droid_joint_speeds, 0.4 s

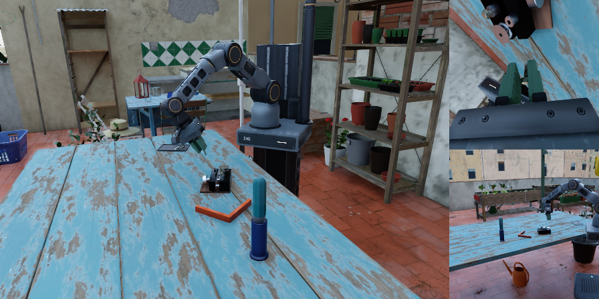R joints 20 47 79 22 78 136, 531 -97 890, -23 47 -85, 18 -84 -51, 13. Torso joints 472. Base. Camera 1533 494 1277, -85 -42 -32, -43 90 -3

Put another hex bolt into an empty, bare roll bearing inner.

[-0.48, 0.23, -0.55, -0.53, 0.15, 0.66, 0.92, 0.000, 0.000, 0.000, 0.000]
